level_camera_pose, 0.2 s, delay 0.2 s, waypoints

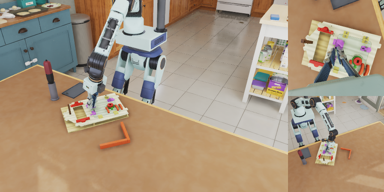R -262 719 1037, -24 95 21, 58 -3 81, 10. Base. Camera 773, 0 54 84, 100 0 0
R435680509476595521558497581010 B500500500

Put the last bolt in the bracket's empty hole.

R435675509475595520558498581010
